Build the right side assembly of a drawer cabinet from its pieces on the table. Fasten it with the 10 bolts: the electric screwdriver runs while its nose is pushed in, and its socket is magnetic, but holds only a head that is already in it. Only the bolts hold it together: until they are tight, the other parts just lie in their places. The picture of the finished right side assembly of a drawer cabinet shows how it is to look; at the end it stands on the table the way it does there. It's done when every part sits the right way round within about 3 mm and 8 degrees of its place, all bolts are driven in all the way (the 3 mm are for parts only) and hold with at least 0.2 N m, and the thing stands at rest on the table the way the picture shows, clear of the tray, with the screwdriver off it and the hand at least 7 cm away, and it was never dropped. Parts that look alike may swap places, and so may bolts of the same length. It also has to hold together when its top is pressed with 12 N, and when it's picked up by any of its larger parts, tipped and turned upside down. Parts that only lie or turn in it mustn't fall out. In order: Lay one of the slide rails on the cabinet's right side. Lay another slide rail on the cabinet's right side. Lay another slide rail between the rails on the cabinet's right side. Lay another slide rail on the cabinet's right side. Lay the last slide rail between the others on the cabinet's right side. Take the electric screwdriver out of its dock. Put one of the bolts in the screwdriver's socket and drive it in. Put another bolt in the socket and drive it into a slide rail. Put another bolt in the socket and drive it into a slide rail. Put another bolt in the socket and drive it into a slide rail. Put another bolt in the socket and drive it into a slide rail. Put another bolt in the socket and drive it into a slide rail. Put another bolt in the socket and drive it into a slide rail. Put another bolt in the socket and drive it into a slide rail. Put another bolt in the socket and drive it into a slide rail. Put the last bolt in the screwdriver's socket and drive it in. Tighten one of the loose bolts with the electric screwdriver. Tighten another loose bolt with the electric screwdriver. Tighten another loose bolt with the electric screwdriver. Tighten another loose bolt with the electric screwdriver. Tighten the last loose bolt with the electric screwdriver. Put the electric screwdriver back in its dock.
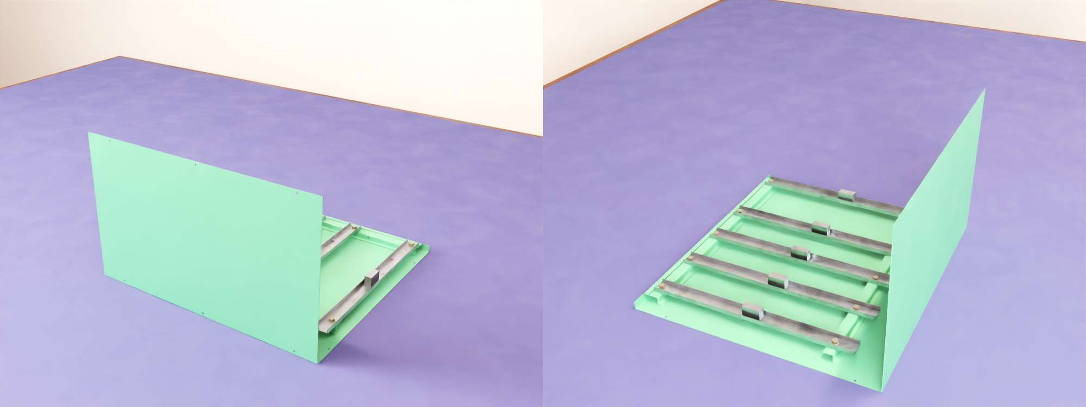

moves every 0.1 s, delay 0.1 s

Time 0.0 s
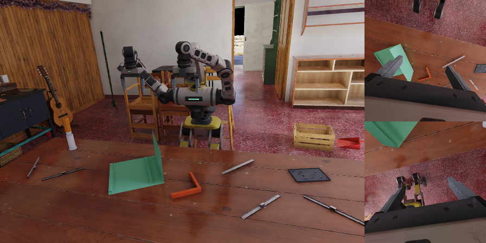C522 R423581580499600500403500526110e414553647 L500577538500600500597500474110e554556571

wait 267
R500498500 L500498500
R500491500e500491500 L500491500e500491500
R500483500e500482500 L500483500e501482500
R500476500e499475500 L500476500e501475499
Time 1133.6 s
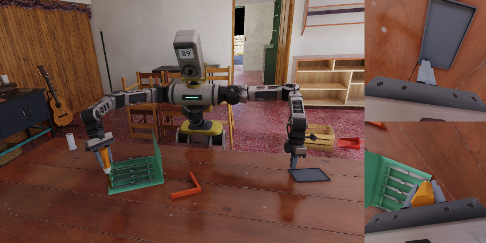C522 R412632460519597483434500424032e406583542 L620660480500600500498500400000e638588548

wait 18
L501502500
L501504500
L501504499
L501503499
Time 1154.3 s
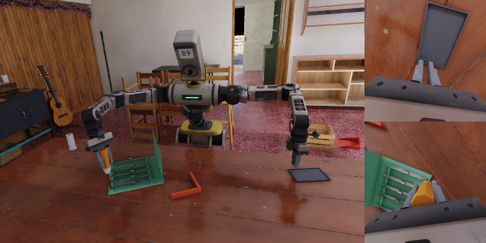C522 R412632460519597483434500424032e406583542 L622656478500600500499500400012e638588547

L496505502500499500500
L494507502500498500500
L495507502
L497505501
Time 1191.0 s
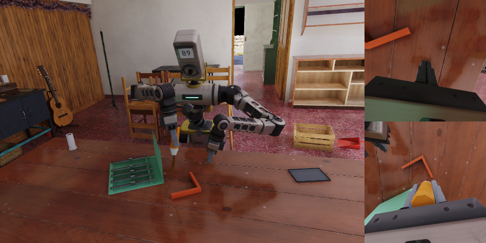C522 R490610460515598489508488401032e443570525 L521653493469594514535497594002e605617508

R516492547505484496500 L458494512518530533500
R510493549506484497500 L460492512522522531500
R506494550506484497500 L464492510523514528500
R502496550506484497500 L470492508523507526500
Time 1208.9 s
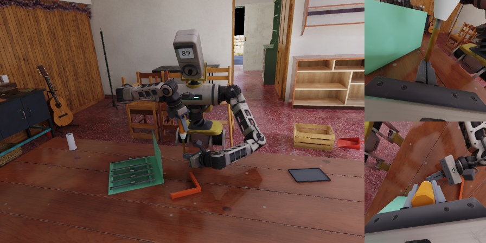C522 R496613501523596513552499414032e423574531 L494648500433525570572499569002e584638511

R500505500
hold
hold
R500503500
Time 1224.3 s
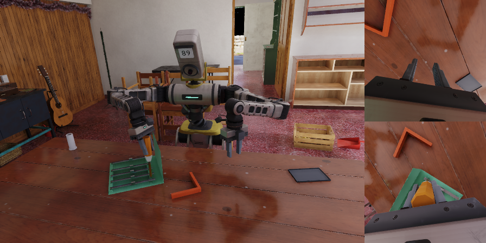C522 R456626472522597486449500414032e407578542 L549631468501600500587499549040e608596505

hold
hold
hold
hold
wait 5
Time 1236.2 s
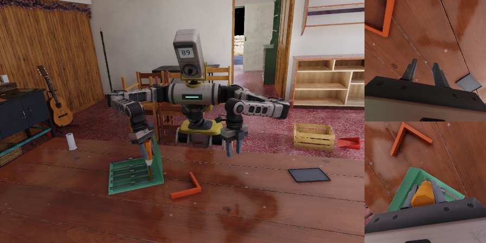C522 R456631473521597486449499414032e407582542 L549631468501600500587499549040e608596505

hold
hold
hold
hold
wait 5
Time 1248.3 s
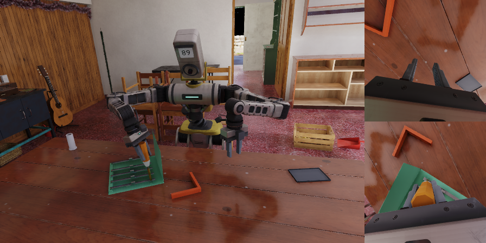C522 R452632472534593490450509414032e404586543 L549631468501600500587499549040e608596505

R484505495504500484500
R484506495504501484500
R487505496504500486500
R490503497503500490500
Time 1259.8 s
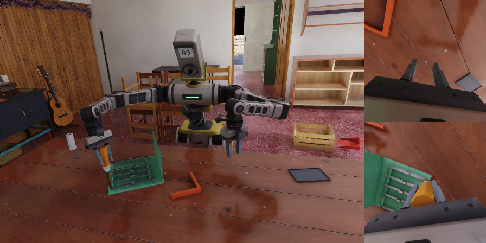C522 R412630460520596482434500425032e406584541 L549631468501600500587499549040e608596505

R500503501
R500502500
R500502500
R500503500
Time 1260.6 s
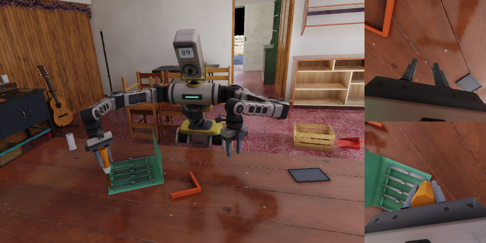C522 R411631460520596482434500425032e406585542 L549632468501600500587499549040e608596505

hold
hold
hold
hold
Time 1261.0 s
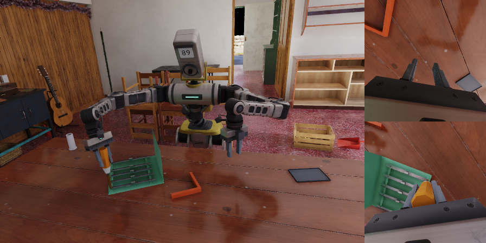C522 R411631460520596482434500425032e406585542 L549631468501600500587499549040e608596505

hold
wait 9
R500502500
R500504500
R500507500
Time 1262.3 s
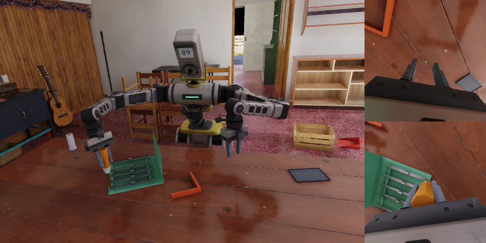C522 R412631460520596482434500425032e406585542 L549631468501600500587499549040e608596505

R500508500
R500508500
R500508500
hold
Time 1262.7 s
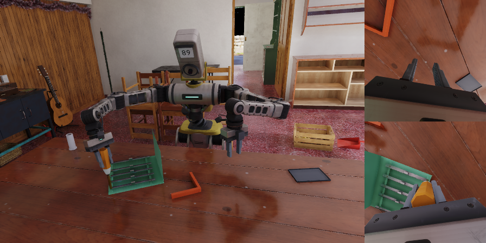C522 R412632460520596482434500425032e406585542 L549631468501600500587499549040e608596505

hold
hold
hold
hold
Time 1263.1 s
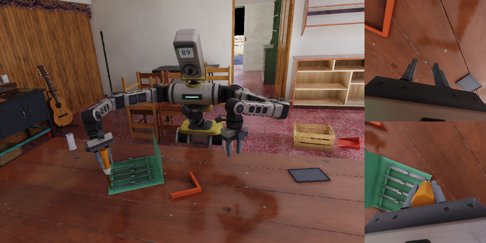C522 R412633460520596482434500425032e406585542 L549631468501600500587499549040e608596505

hold
hold
hold
hold
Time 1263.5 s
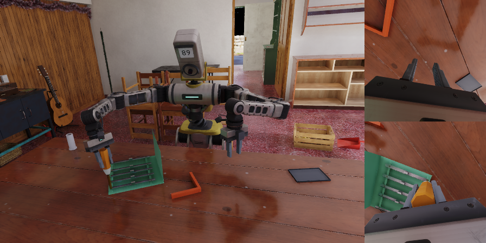C522 R412633460520596482434500425032e406585542 L549631468501600500587499549040e608596505

hold
hold
hold
hold
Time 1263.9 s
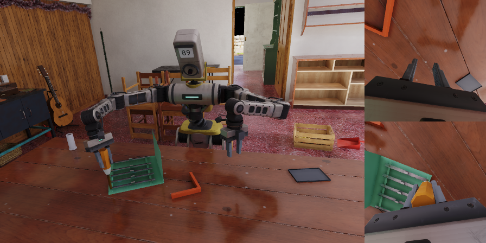C522 R412633460520596482435500424032e406585542 L549631468501600500587499549040e608596505

R500504500
R500500500
R500498500
hold
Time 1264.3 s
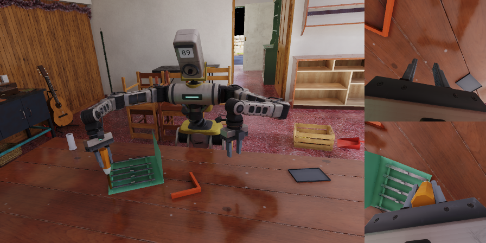C522 R412632460520596482434500425032e406585542 L549631468501600500587499549040e608596505

hold
hold
hold
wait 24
R501501500500500501500
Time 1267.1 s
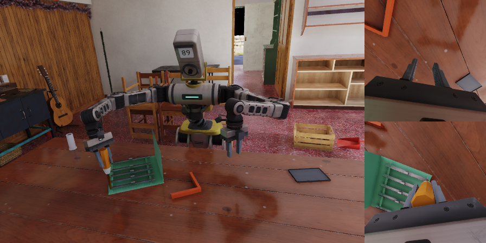C522 R412632460520596482434500425032e406585542 L549631468501600500587499549040e608596505

R504502500500500504500
R508503501499500508500
R513503501499500512500
R516504501499500515500
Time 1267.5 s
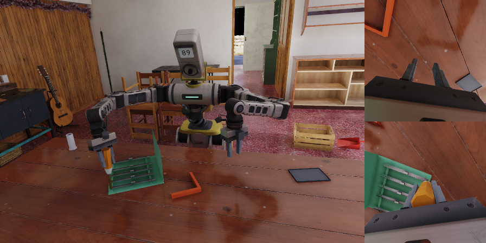C522 R414632461511598481435493425032e405584543 L549631468501600500587499549040e608596505

R518505501499500517500
R518505501499500517500
R517506501499500517500
R514505501499500515500
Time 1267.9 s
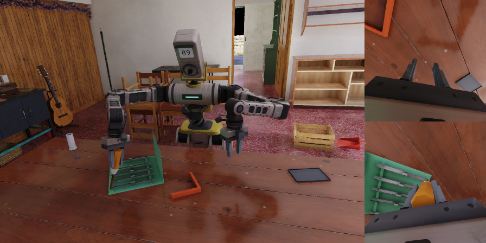C522 R423634461483597480439474425032e408580540 L549631468501600500587499549040e608596505

R511503500499500510500
R507500500499500506500
R506496500
R503492503500500500500
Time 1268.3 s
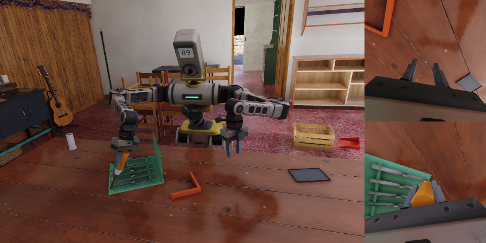C522 R426635461473594479442467425032e411579538 L549631468501600500587499549040e608596505

R497492510500500497500
R493493513500500495500
R495496508
R499498502
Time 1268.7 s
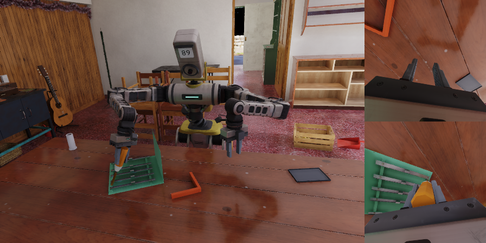C522 R425633465478595479441469426032e407578542 L549631468501600500587499549040e608596505

hold
R500499500
hold
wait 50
R500497501501498498500
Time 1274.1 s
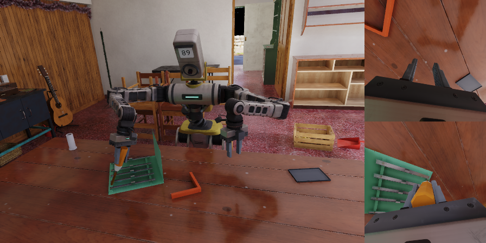C522 R425633465478595479441470425032e407578542 L549631468501600500587499549040e608596505

R498495501501496496500
R494493503501493493500
R490492505501491490500
R487491506502490488500
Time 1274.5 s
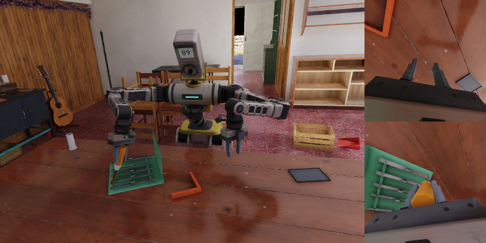C522 R424631465484597479444474422032e405579544 L549632468501600500587499549040e608596505

R484492508503490488500
R483493509503490488500
R483494509503490488500
R483495508504490488500
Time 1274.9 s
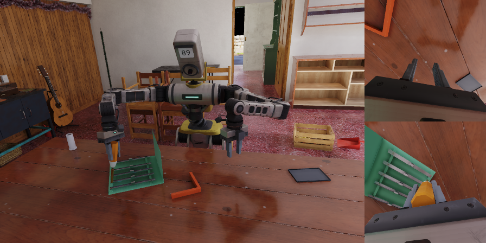C522 R417628469505598482453487413032e400581549 L549631468501600500587499549040e608596505

R484496508504491489500
R486498507503494492500
R489501505502497496500
R494502502
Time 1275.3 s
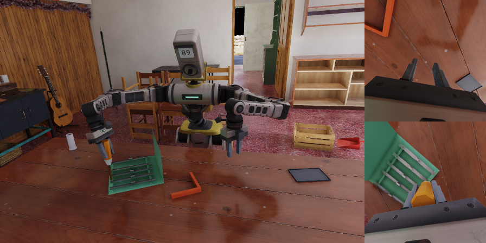C522 R410628472523597490463499407032e399583550 L549631468501600500587499549040e608596505

R498502501500499500500
R499501500
hold
R500500500
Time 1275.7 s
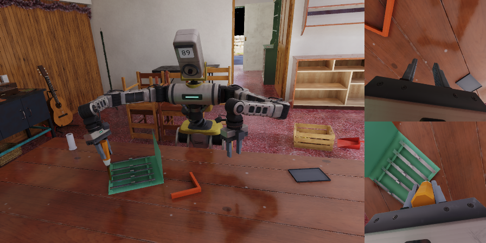C522 R409629473524597490464500407032e399584550 L549631468501600500587499549040e608596505

hold
hold
hold
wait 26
R501501500
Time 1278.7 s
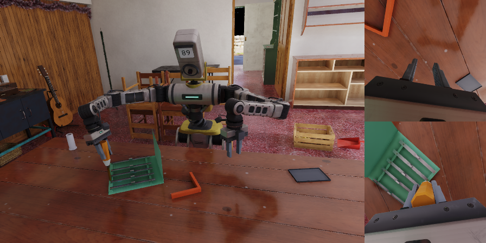C522 R409629473524597490464499407032e399584550 L549631468501600500587499549040e608596505

R501503500
R501505501
R501505501
R500504501
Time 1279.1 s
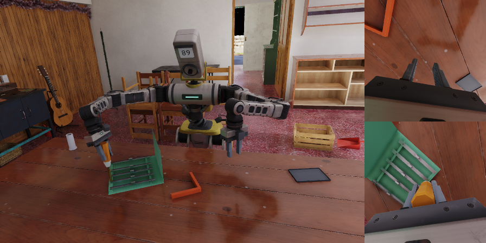C522 R409631473524597490464499407032e399585550 L549631468501600500587499549040e608596505

R500503500
R500499500
hold
hold
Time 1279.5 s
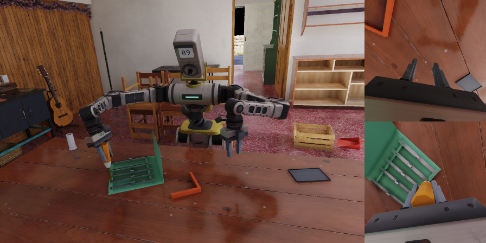C522 R409632473524597490464500407032e399585550 L549632468501600500587499549040e608596505

hold
hold
hold
hold
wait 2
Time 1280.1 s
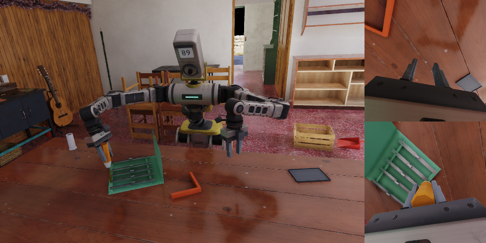C522 R409631473524597490464500407032e399585550 L549631468501600500587499549040e608596505

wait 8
R500500500
R500502500
R500504500
R500506500
R500507500
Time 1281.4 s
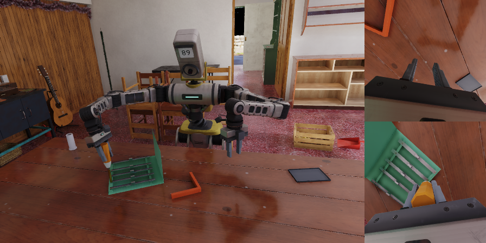C522 R409632473524597490464499407032e399585550 L549631468501600500587499549040e608596505

R500507500
hold
hold
hold
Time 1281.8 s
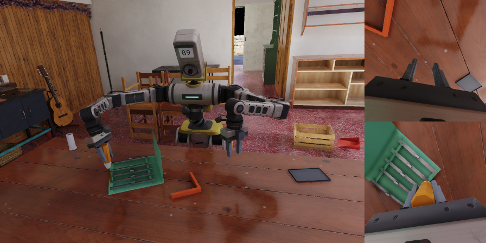C522 R409632473524597490464499407032e399585550 L549631468501600500587499549040e608596505

hold
hold
hold
hold
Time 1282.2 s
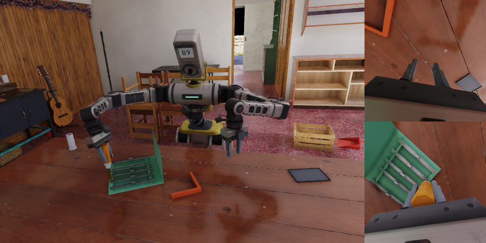C522 R409632473524597490464499407032e399585550 L549631468501600500587499549040e608596505

hold
hold
hold
hold
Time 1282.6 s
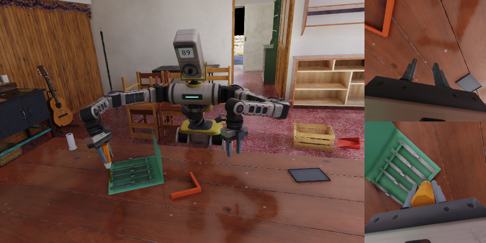C522 R409633473523597490464499407032e399585550 L549631468501600500587499549040e608596505

hold
hold
hold
R500501500
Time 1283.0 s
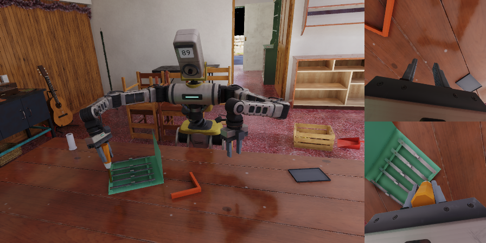C522 R409633473524597490464499407032e399585550 L549631468501600500587499549040e608596505

R500498500
R501499500
hold
hold
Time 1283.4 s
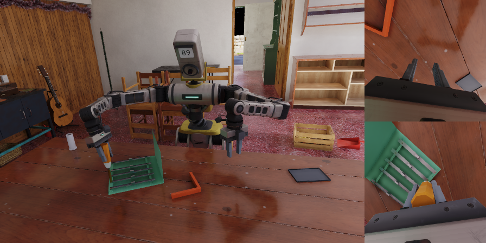C522 R409632473524597490464499407032e399585550 L549632468501600500587499549040e608596505

hold
hold
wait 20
R501500501500500501500
R504500501499500503500
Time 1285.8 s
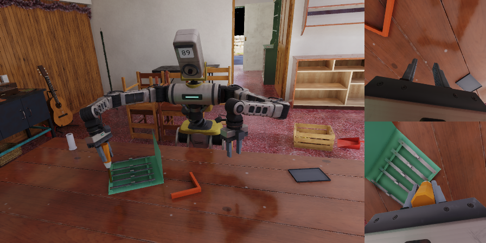C522 R409632473523597490464499407032e399585550 L549631468501600500587499549040e608596505

R508501502498500507500
R514502504497500512500
R517504505495500516500
R517505505495500516500
